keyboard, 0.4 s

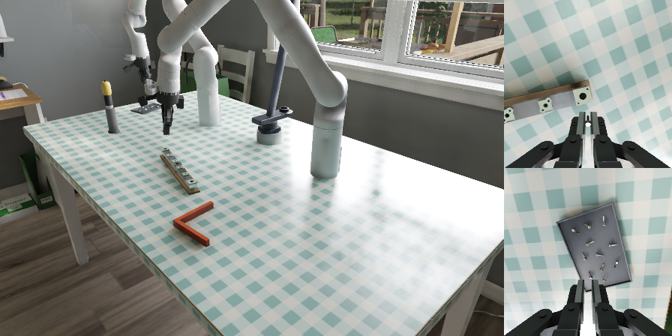R -515 464 1848, 7 100 -1, -59 5 81, 8. L -305 464 1267, -17 98 12, -27 -16 95, 5. Camera 1339, 0 44 90, 100 1 0

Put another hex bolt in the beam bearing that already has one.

R> a4 f44 w39 i1 e10 j3 L> d5 f22 s2 k7 e14 x5
